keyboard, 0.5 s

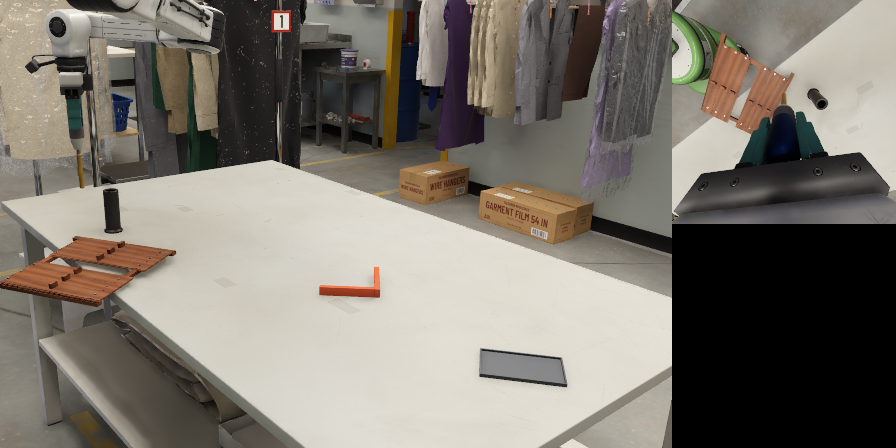R -613 333 1711, 0 100 -1, -25 1 97, 34. Base. Camera 644, 1 32 95, 100 -3 0

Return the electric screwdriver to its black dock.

> d26 f12 w96 q17 x34
